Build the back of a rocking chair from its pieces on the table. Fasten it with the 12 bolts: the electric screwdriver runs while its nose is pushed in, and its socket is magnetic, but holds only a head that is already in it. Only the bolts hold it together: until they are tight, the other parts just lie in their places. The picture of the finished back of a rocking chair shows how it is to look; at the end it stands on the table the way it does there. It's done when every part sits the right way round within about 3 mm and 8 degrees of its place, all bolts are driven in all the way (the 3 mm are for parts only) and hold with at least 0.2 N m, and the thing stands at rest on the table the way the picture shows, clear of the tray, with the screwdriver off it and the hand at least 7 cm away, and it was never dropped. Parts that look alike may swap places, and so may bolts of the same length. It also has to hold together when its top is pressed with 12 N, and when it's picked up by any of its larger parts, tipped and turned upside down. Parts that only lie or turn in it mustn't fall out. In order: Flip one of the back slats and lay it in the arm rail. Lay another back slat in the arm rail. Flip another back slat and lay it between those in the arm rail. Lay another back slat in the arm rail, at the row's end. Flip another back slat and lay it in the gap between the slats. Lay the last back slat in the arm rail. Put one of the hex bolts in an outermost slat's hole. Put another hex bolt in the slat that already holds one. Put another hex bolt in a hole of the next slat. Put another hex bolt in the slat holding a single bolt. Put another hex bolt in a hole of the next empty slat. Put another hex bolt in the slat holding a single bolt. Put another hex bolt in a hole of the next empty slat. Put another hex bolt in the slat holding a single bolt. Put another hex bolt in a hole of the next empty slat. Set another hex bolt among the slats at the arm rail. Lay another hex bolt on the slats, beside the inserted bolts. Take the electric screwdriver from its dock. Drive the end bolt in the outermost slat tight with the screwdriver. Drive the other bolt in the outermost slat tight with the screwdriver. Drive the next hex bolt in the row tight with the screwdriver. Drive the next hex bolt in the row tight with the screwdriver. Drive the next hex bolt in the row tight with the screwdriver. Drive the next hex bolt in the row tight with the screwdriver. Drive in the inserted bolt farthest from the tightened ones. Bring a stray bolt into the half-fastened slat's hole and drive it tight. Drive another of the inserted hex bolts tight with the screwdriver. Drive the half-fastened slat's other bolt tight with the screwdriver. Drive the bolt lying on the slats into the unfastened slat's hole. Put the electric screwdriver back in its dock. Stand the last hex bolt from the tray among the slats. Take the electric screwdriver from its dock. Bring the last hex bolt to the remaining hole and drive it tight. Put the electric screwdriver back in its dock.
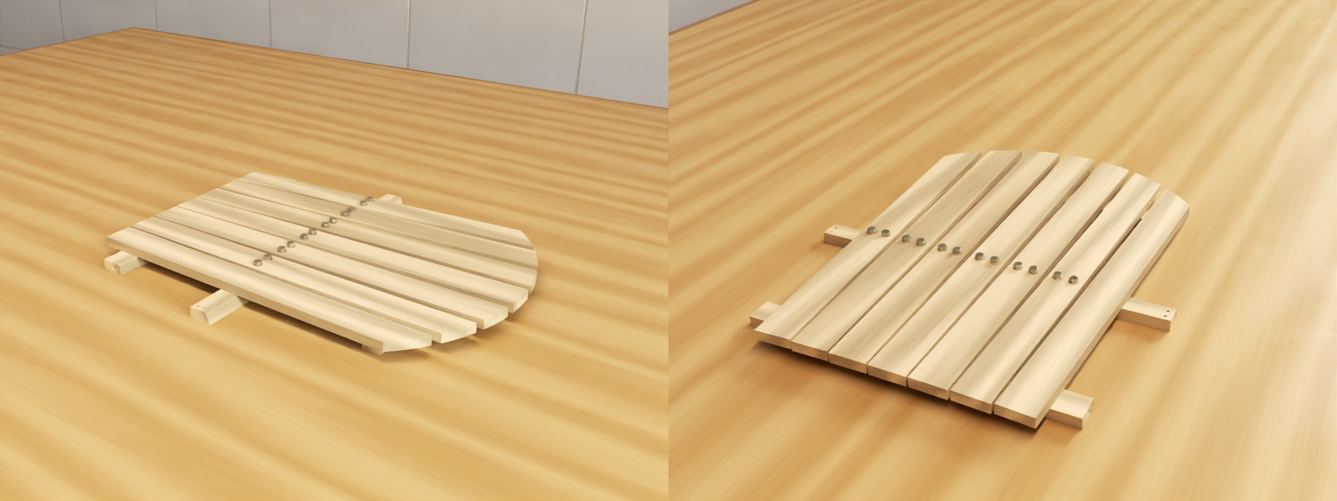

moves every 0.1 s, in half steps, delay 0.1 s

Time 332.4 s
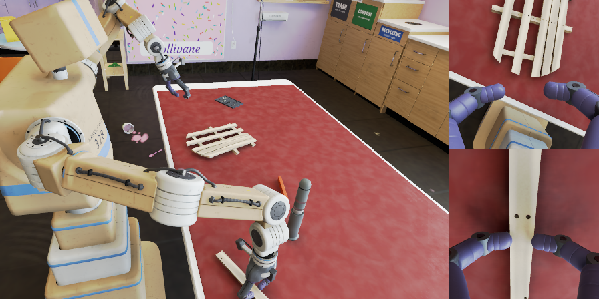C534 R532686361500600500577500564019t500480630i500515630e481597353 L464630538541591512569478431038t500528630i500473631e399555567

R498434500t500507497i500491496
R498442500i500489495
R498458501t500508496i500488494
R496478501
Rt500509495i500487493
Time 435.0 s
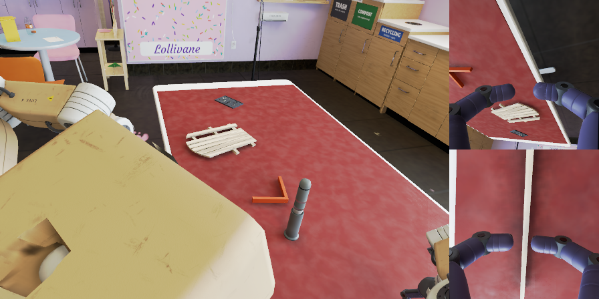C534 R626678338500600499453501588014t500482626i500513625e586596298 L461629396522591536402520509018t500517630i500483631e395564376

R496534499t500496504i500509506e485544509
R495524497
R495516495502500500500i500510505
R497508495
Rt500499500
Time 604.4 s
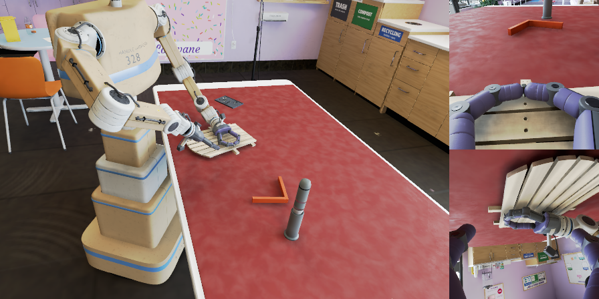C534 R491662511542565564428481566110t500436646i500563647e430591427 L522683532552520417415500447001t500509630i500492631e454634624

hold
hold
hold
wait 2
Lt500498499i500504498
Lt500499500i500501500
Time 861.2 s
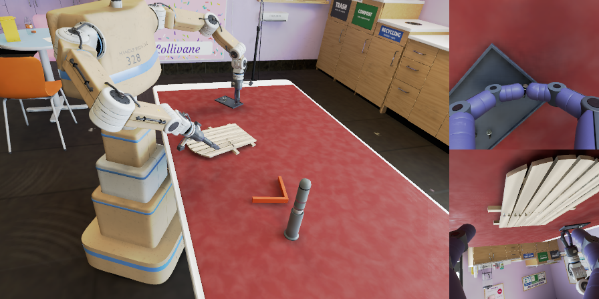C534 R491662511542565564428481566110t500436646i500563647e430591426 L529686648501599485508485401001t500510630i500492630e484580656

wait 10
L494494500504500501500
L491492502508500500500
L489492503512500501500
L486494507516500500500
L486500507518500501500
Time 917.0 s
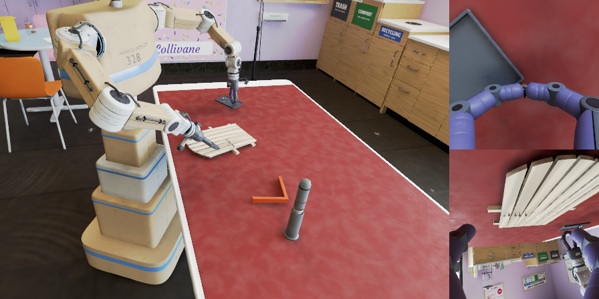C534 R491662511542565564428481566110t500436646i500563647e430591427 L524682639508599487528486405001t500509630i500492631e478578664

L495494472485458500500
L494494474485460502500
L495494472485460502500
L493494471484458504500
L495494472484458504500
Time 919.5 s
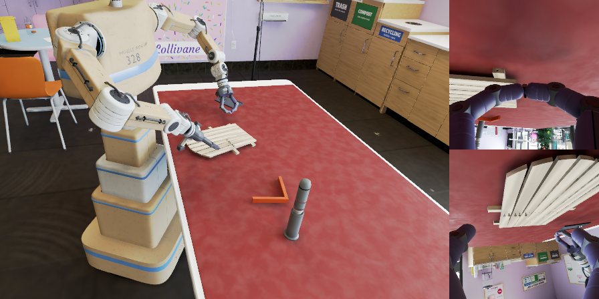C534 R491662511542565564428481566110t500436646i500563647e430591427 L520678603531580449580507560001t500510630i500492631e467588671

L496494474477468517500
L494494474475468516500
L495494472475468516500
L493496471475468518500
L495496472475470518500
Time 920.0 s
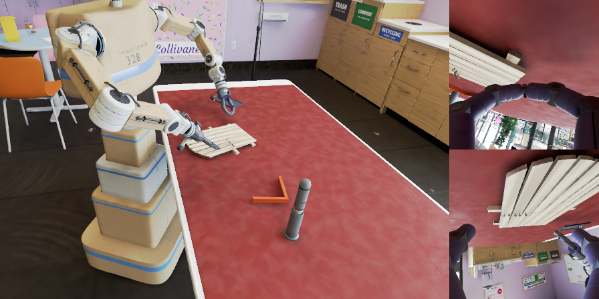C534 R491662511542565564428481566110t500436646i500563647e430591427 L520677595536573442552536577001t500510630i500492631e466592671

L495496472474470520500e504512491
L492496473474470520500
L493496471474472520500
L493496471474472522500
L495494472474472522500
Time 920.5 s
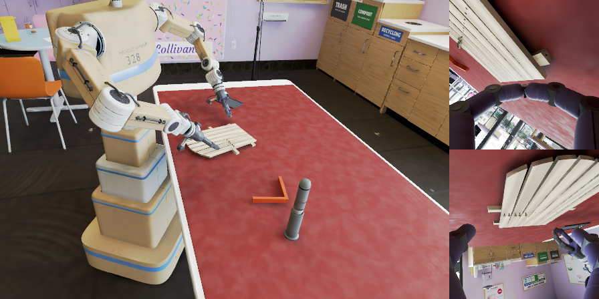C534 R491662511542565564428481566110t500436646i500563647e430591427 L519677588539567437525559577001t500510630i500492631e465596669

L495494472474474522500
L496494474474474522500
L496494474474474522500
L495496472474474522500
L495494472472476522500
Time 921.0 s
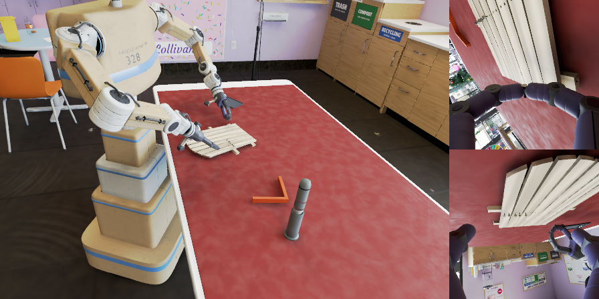C534 R491662511542565564428481566110t500436646i500563647e430591427 L518676580543559431489579560001t500510630i500492631e464601667

L492494473471478524500
L494494474471476526500
L494496474471478526500
L494496474471480524500
L495496472473480524500
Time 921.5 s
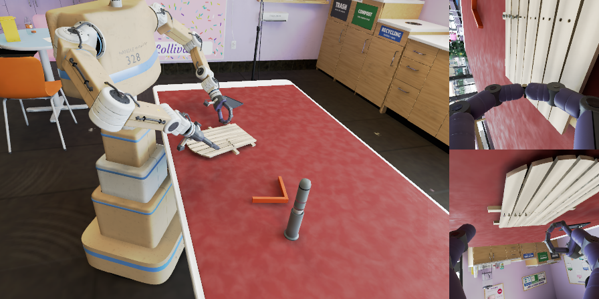C534 R491662511542565564428481566110t500436646i500563647e430591427 L517675573546550427459585533001t500510630i500492631e462607664

L495496472473480526500
L495494472470480528500
L496494474471480526500e498520483
L494496474470482528500
L494496474470484528500
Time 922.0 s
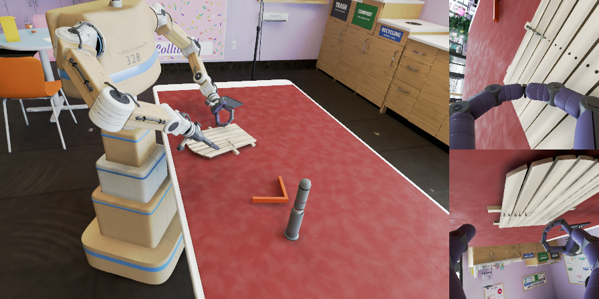C534 R491662511542565564428481566110t500436646i500563647e430591427 L516675566549542423436577501001t500510630i500492631e461613660

L494494474470484528500
L495492472470484528500
L495494472470484528500
L497494472470486528500
L494496474468488527500
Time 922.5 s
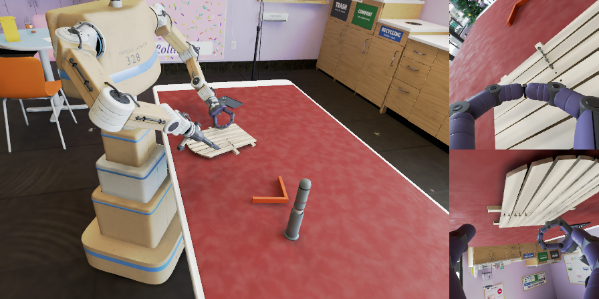C534 R491662511542565564428481566110t500436646i500563647e430591427 L515674558550533420420554472001t500510630i500492631e458619656

L494496474468488529500
L495496472470488529500
L495496472470488528500
L496498476473490526500
L493502480476492523500
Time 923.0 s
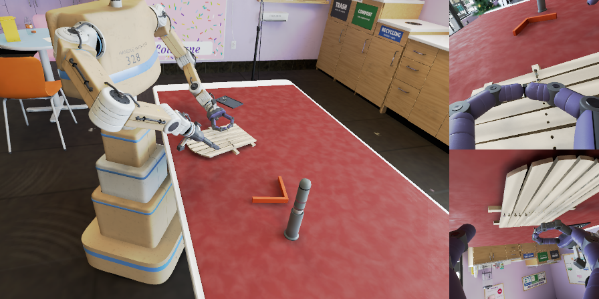C534 R491662511542565564428481566110t500436646i500563647e430591427 L514673551552525418415524453001t500510630i500492631e454625649

L494506484481494518500
L497512489487496511500
L497520495494498507500
L498522500
L498520500
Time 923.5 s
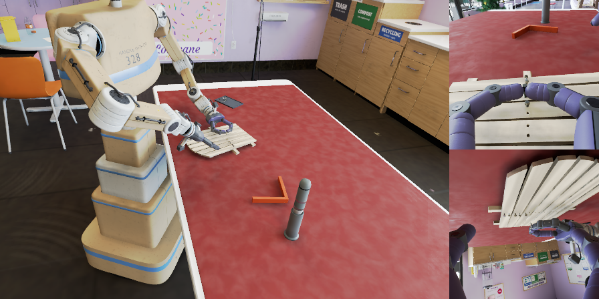C534 R491662511542565564428481566110t500436646i500563647e430591427 L514676547553519417416500446001t500510630i500492631e451630644

L498516501
L498512500
hold
L500500500
hold
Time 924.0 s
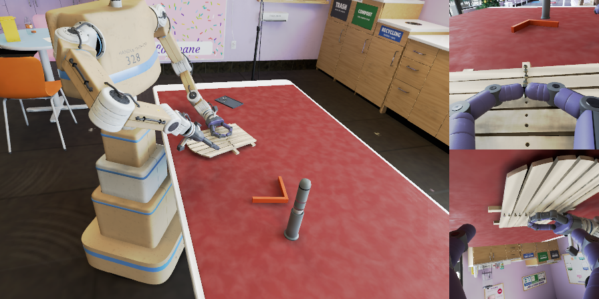C534 R491662511542565564428481566110t500436646i500563647e430591427 L513681547553519417416500446001t500510630i500492631e451631641

hold
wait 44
L498498501
L496504501
L494508500
hold
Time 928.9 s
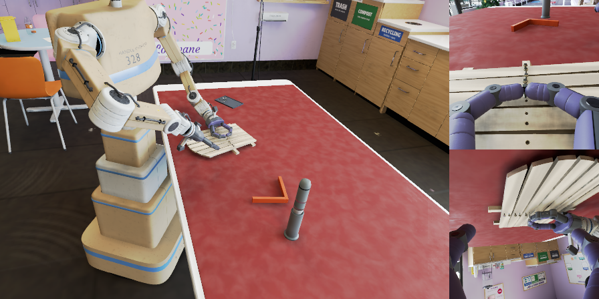C534 R491662511542565564428481566110t500436646i500563647e430591427 L513681547553519417416500446001t500510630i500492631e451631641

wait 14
L498498500
hold
hold
hold
hold
hold
hold
hold
hold
L500498502
hold
hold
hold
hold
hold
hold
L498498500
L498502501
hold
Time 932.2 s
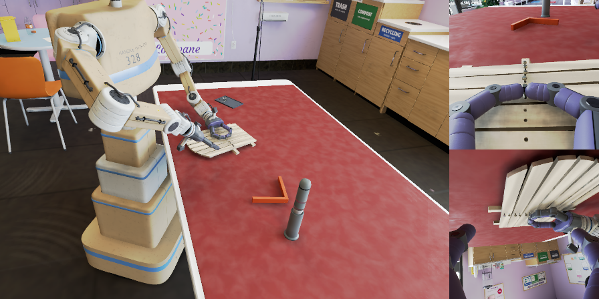C534 R491662511542565564428481566110t500436646i500563647e430591427 L513682547553519417416500446001t500510630i500492631e450632640

hold
hold
Lt500495497
hold
hold
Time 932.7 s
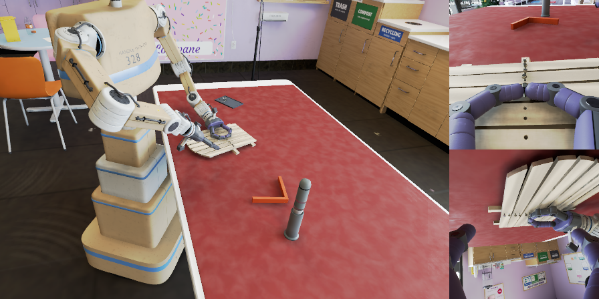C534 R491662511542565564428481566110t500436646i500563647e430591427 L513683547553519417416500446001t500509630i500492631e450632640

hold
Lt500497498i500504497
Lt500499500i500501500
Lt500503500i500497500
Lt500504500i500495500
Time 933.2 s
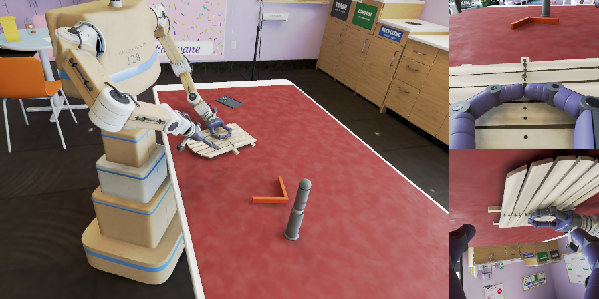C534 R491662511542565564428481566110t500436646i500563647e430591427 L513683547553519417416500446000t500509630i500493630e450632640

hold
hold
Lt500502500i500497500
hold
Lt500504500i500496500
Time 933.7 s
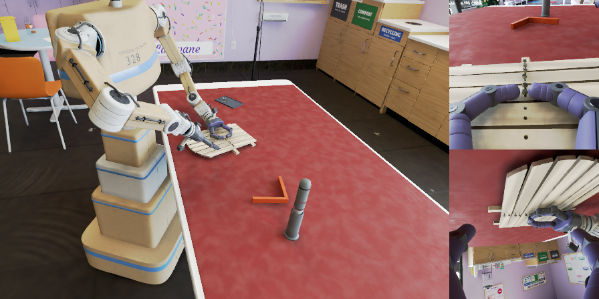C534 R491662511542565564428481566110t500436646i500563647e430591427 L513683547553519417416500446008t500513630i500488630e450632640

hold
hold
hold
L498496501
L492490506e508494510
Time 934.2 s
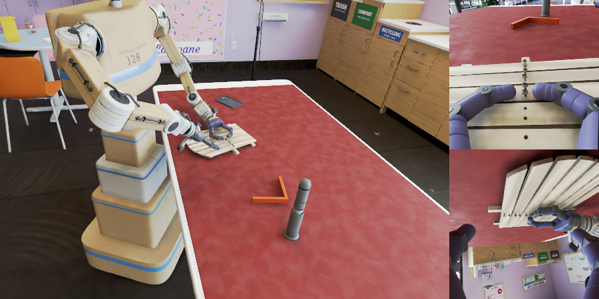C534 R491662511542565564428481566110t500436646i500563647e430591427 L513683547553519417416500446016t500517630i500484630e450632640

L489484512
L488480514
L491480512
L494486509
hold
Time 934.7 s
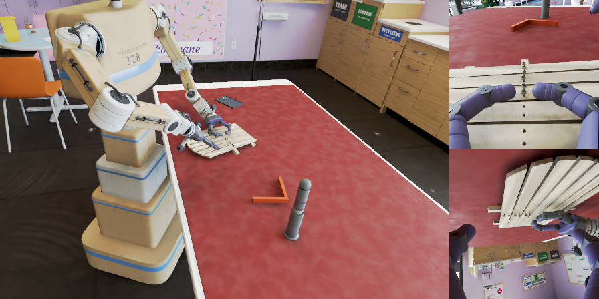C534 R491662511542565564428481566110t500436646i500563647e430591427 L511680549553519417416500446016t500517630i500484630e450630644

hold
hold
hold
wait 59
L500496508502500500500
L501496521506502501500
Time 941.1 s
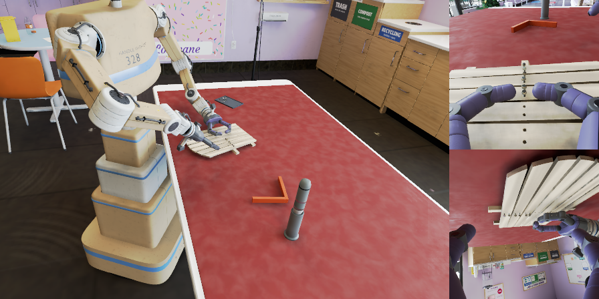C534 R491662511542565564428481566110t500436646i500563647e430591427 L511679550553519417416500446016t500517630i500484630e450630645

L501496544514502503500t500499500i500501500
L501498568523502506500
L502498589531504510500t500497500i500502500
L504494608538506512500t500496498i500504498
L503494616540506512500t500496498i500505498
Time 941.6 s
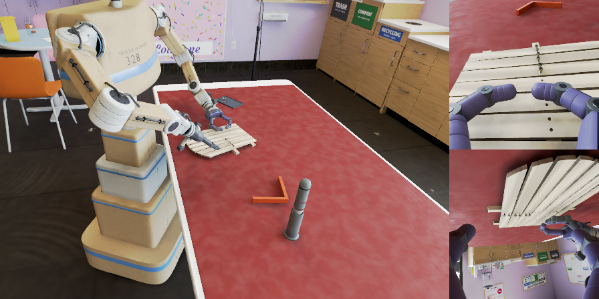C534 R491662511542565564428481566110t500436646i500563647e430591427 L511680564550535421415504448014t500515630i500485630e452621657

L502494616540508512500t500496498i500505497
L500496615540508512500t500498500i500503499
L503498620542510513500t500498500i500503499
L503500618542510515500i500502500e515426531
L505498619541510517500t500498500i500502500
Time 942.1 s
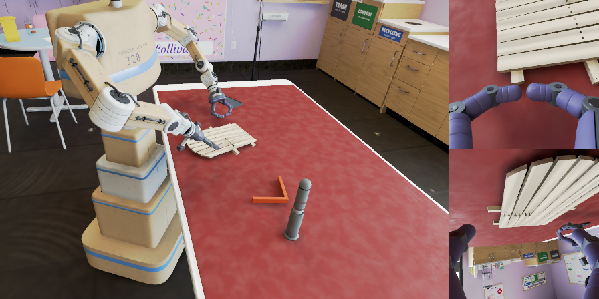C534 R491662511542565564428481566110t500436646i500563647e430591427 L512680595540566437411513457004t500511628i500490628e455600674

L505496619541510517500t500502502i500497503
L503494618539512516500
L503494616539512518500
L505494617541512519500
L508496615540514521500
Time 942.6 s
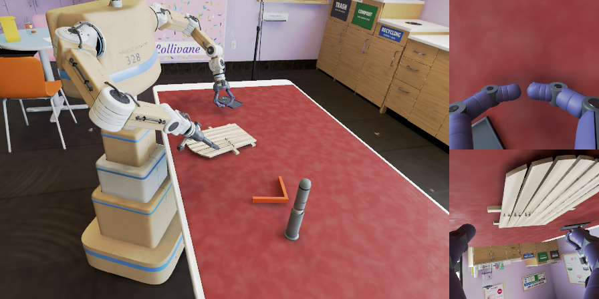C534 R491662511542565564428481566110t500436646i500563647e430591427 L513680628524589462405513471006t500512630i500489630e457586678

L508498615538514520500
L506498607536512520500
L502496598532510519500
L500496574525508515500
L501498552518506511500
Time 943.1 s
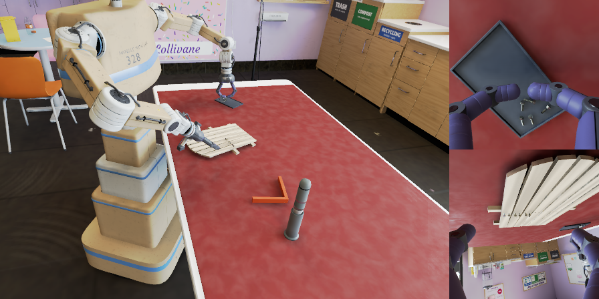C534 R491662511542565564428481566110t500436646i500563647e430591427 L514680658505599491401504485007t500512630i500488630e464586674

L501500529513504507500
hold
hold
hold
hold
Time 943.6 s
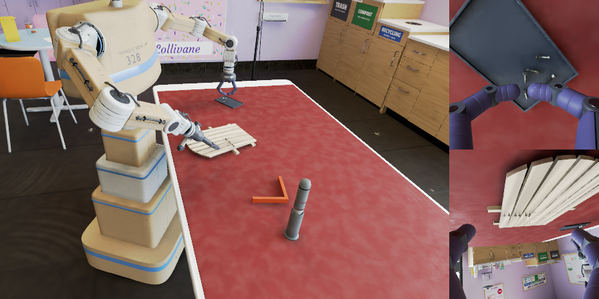C534 R491662511542565564428481566110t500436646i500563647e430591427 L515681666500600500401500488007t500512630i500488630e468587671

hold
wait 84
L496508501500502502500
L493522504500502506500
L493528502500502508500
L496522501
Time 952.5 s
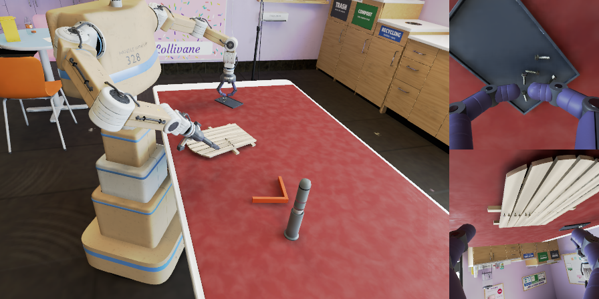C534 R491662511542565564428481566110t500436646i500563647e430591427 L514683667497600500401497489007t500512630i500488630e469588669

L498516500
L496512499502500500500
L496506499
hold
hold
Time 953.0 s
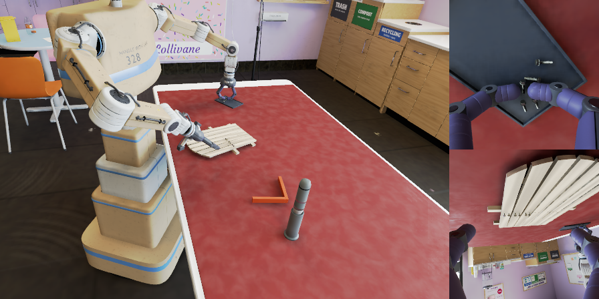C534 R491662511542565564428481566110t500436646i500563647e430591427 L514688667495600500401495489007t500512630i500488630e472591666

hold
hold
hold
hold
Lt500495500i500505500
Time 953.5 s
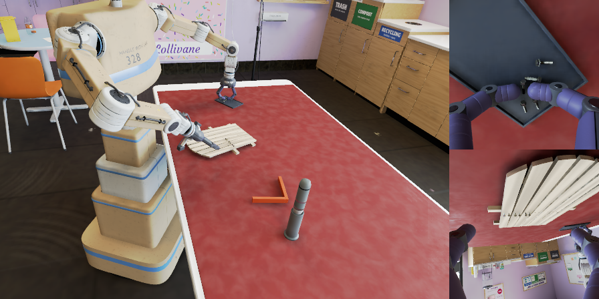C534 R491662511542565564428481566110t500436646i500563647e430591427 L514688667495600500401495489007t500512630i500488630e472591666

hold
Lt500495500
Lt500496500i500505500
Lt500499499i500503499
Lt500497498i500505497
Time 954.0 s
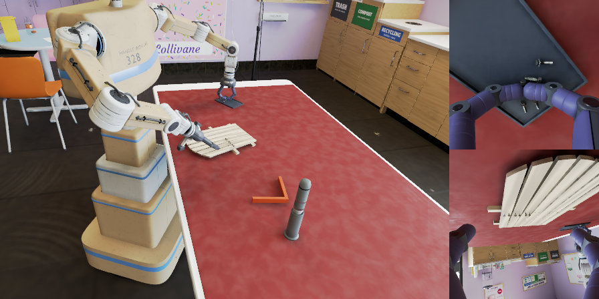C534 R491662511542565564428481566110t500436646i500563647e430591427 L514688667495600500401495489000t500507630i500493631e472591666

Li500505496
Li500506497
hold
hold
hold
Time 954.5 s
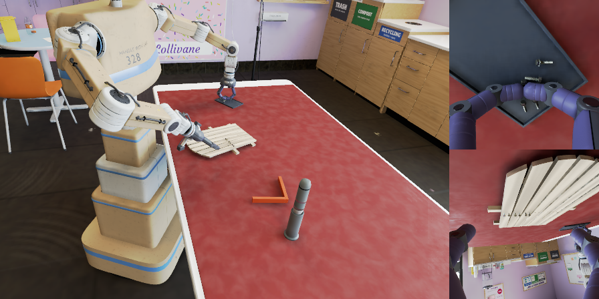C534 R491662511542565564428481566110t500436646i500563647e430591427 L514688667495600500401495489000t500507630i500493631e472591666

Lt500496497i500506496
L499488498i500507496
L499480498t500495497
L499482498
L496490499
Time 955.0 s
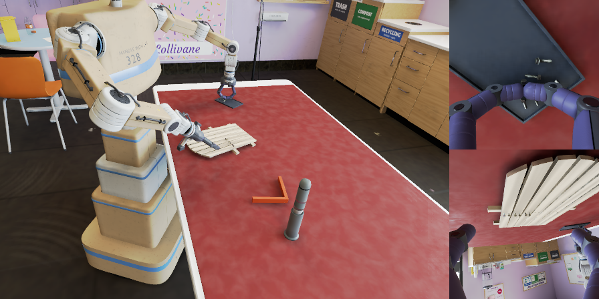C534 R491662511542565564428481566110t500436646i500563647e430591427 L514686667495600500401495489000t500507630i500493631e472591666

L496494499
hold
hold
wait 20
L516492496499500496500
L541488494499500489500
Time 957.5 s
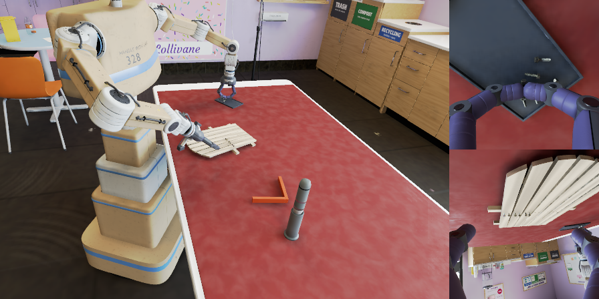C534 R491662511542565564428481566110t500436646i500563647e430591427 L514686667495600500401495489000t500507630i500493631e471590667

L541496494
L519512497501500496500
L502514499
hold
L496498499500500498500
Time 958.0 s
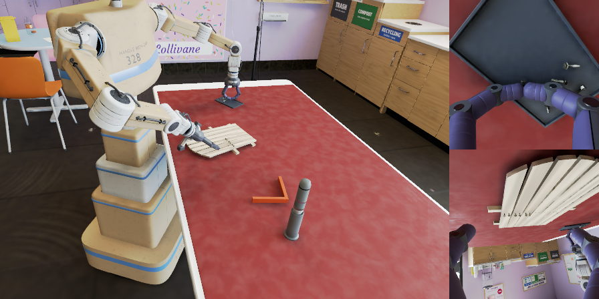C534 R491662511542565564428481566110t500436646i500563647e430591427 L521688666499600499401499489000t500507630i500493631e475592662

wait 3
L497496497
Lt500496498i500506497
Lt500499499i500502499
Lt500501500i500499500
Lt500503500i500497500
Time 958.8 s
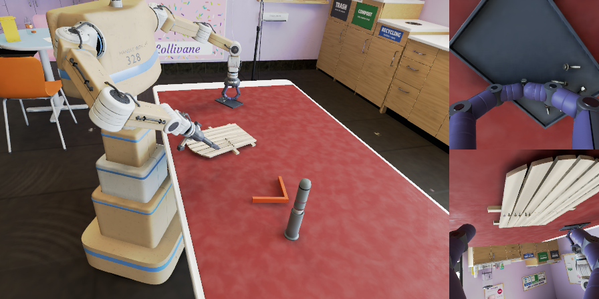C534 R491662511542565564428481566110t500436646i500563647e430591427 L521688666500600500401500489000t500507631i500493631e475592663

Lt500506500i500494500
Lt500506500i500494500
hold
hold
hold
